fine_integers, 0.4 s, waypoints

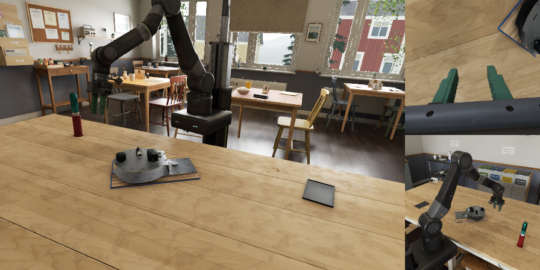R 630 -128 954, 28 12 -95, -1 99 13, 43. Base. Camera 1221 768 1227, -80 -50 -34, -55 83 5
63000,-12784,95357,136,28499,1839,4283,0,0,0

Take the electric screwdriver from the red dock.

61177,-22203,98795,6946,28611,1128,5579,-6,4,0
